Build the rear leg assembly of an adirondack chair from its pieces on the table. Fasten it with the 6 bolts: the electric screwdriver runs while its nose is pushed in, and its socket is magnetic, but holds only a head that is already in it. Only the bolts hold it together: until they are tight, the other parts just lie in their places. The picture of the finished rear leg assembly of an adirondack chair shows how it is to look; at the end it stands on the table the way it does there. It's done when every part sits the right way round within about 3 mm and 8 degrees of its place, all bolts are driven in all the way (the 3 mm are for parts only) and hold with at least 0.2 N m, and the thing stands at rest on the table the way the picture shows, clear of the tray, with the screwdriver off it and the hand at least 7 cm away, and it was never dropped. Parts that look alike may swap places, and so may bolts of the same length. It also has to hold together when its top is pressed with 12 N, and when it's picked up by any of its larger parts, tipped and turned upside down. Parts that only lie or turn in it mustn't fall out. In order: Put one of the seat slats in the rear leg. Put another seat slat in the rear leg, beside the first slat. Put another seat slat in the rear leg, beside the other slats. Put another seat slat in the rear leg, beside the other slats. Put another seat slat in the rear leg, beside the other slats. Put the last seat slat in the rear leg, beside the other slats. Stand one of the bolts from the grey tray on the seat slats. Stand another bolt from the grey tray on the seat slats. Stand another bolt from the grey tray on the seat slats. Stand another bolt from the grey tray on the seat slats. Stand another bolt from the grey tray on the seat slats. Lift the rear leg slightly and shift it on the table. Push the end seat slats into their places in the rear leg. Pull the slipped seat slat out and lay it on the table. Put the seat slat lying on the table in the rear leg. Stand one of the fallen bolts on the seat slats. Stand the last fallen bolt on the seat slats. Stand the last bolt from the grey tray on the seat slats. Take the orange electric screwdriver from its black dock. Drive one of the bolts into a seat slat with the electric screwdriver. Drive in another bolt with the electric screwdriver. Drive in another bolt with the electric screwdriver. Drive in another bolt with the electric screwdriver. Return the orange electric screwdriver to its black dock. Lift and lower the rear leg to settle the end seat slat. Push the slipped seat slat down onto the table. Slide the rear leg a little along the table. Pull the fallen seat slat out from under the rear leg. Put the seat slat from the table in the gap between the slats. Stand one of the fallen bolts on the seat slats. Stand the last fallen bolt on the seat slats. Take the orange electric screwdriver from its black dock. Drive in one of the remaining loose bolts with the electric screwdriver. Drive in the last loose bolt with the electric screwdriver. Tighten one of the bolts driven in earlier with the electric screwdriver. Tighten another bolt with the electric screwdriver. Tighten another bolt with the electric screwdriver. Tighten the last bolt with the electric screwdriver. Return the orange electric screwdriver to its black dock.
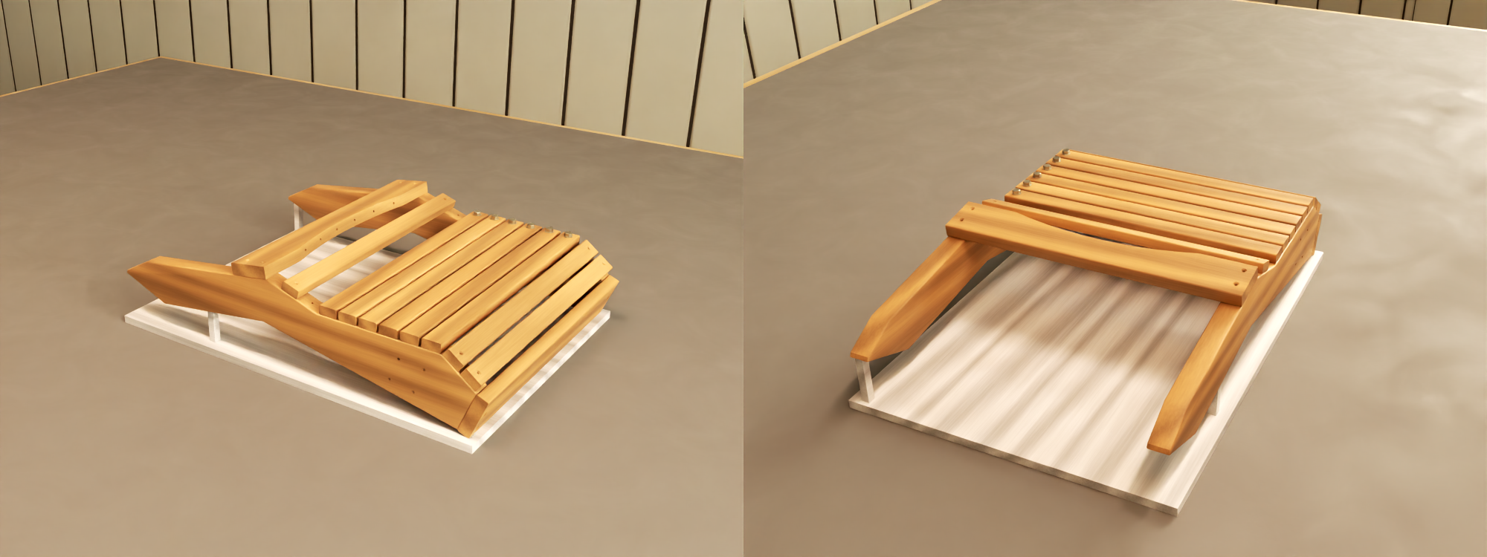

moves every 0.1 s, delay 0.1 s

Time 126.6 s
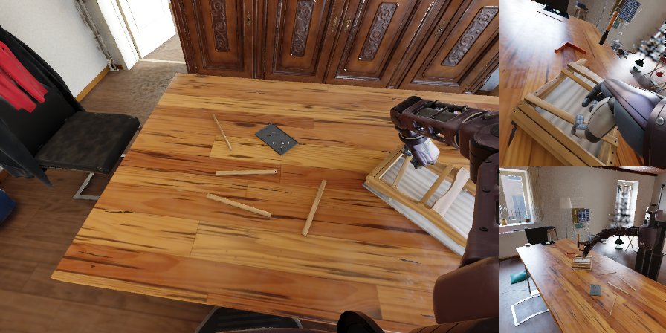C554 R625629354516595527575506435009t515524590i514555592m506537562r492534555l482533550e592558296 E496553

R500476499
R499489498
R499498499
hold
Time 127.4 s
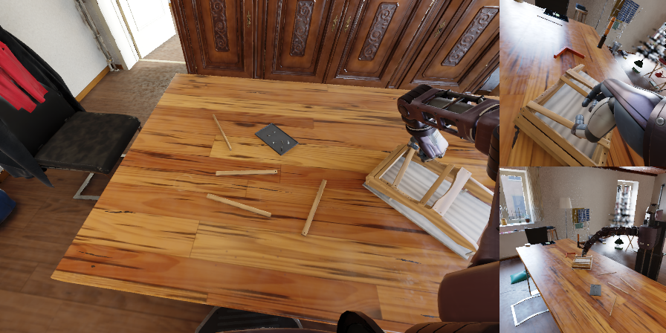C554 R625622354516595527575506435009t515524590i514555592m506537562r492534555l482533550e594554294 E496553

B489529483
B492521488
hold
hold
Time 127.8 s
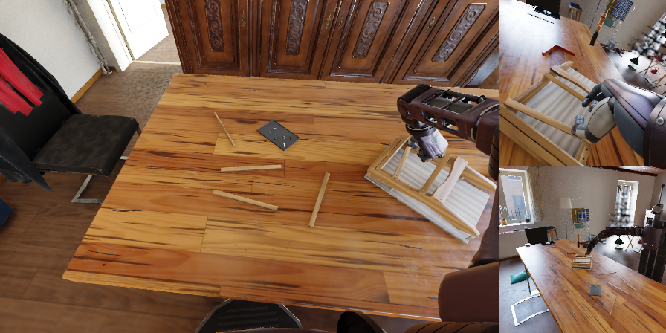C554 R625621354517595527575506435009t515524590i514555592m506537562r492534555l482533550e596554295 E496553

hold
hold
hold
hold
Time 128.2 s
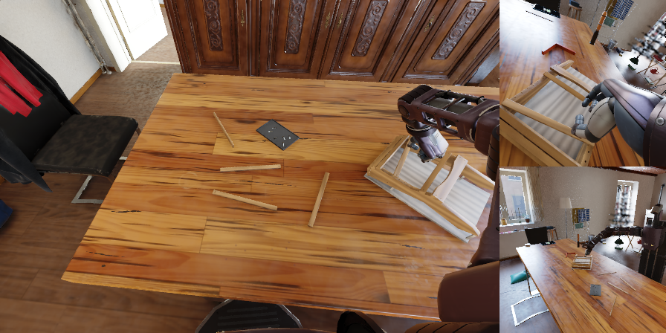C554 R625623354516595527575506435009t515524590i514555592m506537562r492534555l482533550e594554294 E496553

hold
hold
hold
hold
